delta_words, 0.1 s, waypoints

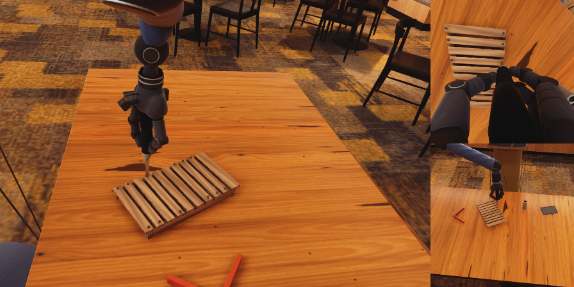R -124 559 751, -4 100 1, -63 -3 77, 15, tips 0 -20 175, 15 22 177, -15 13 175. Base. Camera 708, 6 58 81, 100 -10 0

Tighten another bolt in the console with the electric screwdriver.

R right 1 down 6 near 6 tipaway 0 close 15t500520492i500482494m500492497 B500500501
